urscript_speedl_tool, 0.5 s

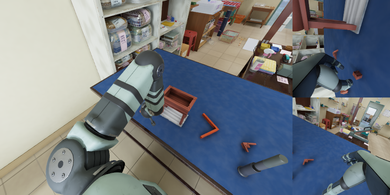R 685 360 -36, -39 87 32, 64 0 77, 81, tips 13 -10 103, 18 89 104, 3 89 105, -11 90 102. L -20 626 466, -49 82 31, -54 -1 -84, 20, tips 13 -17 104, 13 -62 105, 6 -36 62, -9 -34 55. Base. Head 39 48. Camera 1443, 0 74 67, 100 0 0

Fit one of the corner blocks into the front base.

speedl(in_tool([0.002, 0.000, 0.000, 0.00, 0.00, 0.00]), a=5) # right
rq_move(0) # right
set_thumb([0.000, 0.000, 0.000]) # right
set_index([0.000, 0.000, 0.000]) # right
set_middle([0.000, 0.000, 0.000]) # right
set_ring([0.000, 0.000, 0.000]) # right
speedl(in_tool([-0.054, -0.001, 0.012, 0.00, 1.01, 0.00]), a=5) # left
rq_move(192) # left
set_thumb([0.000, 0.000, 0.000]) # left
set_index([0.000, 0.000, 0.000]) # left
set_middle([0.000, 0.000, 0.000]) # left
set_ring([0.000, 0.000, 0.000]) # left
set_base([0.000, 0.000, 0.000])
set_head([0.00, 0.00])
